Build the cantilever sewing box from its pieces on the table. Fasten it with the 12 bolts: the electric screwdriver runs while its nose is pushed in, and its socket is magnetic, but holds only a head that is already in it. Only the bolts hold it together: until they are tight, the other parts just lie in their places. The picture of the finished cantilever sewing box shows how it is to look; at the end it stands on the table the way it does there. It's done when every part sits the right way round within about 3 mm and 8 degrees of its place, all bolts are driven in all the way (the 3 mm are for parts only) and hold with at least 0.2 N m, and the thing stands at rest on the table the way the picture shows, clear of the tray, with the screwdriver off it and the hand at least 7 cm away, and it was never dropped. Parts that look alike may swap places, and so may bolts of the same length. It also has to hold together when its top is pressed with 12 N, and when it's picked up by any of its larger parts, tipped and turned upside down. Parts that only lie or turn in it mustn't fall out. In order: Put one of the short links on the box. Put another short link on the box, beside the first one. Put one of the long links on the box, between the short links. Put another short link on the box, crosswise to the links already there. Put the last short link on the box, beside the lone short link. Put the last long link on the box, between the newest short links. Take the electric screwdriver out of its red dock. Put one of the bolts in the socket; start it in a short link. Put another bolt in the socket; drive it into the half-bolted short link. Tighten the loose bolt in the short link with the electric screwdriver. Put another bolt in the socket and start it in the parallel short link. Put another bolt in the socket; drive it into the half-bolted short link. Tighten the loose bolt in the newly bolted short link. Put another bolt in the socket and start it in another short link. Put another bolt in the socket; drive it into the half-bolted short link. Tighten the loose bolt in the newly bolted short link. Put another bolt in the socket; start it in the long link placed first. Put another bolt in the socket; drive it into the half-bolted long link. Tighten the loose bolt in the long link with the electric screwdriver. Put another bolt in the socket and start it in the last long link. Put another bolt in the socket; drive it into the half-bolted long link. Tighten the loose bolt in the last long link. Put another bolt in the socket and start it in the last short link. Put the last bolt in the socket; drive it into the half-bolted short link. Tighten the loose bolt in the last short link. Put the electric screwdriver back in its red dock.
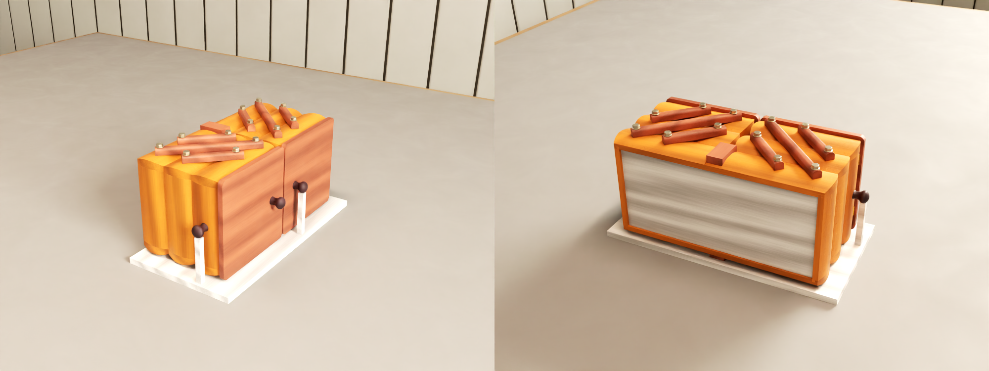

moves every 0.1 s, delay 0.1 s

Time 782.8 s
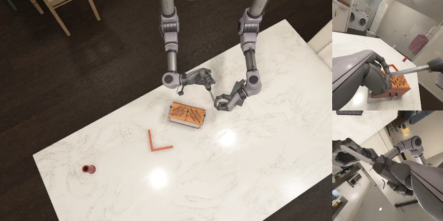C573 R561749355572464440567512573000t563597578i520534577m505529563r490529560l473540571e508752443 L567790347410540518519500598000t516459607i521448609m505456568r488459560l473461554e611753441

L499499501
L499499500499498501500
L499500500499497501500
L499500500500500500500
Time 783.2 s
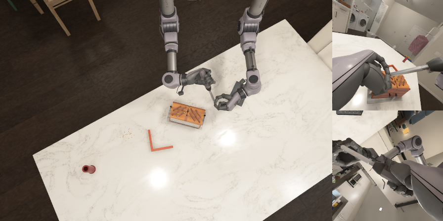C573 R561749355572464440567512574000t563597578i520534577m505529563r490529560l473540571e508752443 L567789347409539515517501599000t516459607i521448609m505456568r488459560l473461554e610753442

L499499500502504498500
hold
L500498500500500500500
hold
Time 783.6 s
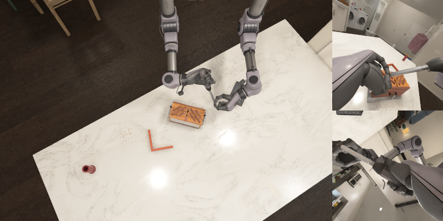C573 R561749355572464440567512573000t563597578i520534577m505529563r490529560l473540571e508752443 L566789347411540519520500598000t516459607i521448609m505456568r488459560l473461554e610753441

hold
hold
hold
hold
